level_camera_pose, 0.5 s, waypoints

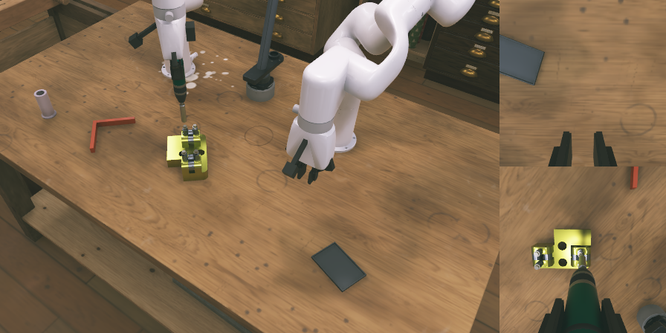R -187 652 987, 0 100 1, -12 -1 99, 35. L 141 756 712, -1 100 0, -83 0 56, 21. Camera 947, 0 72 69, 100 -1 0
R453663497500600501488499599035 L535689428499600500417500556021

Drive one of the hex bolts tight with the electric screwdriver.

R453665497500600500488500599001 L535689428500600500417500556021
